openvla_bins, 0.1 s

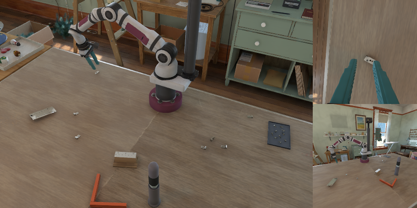R -350 -224 1604, 25 60 76, -39 78 -49, 29. Camera 1718, -1 -75 -67

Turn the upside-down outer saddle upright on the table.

127 128 128 141 146 144 93
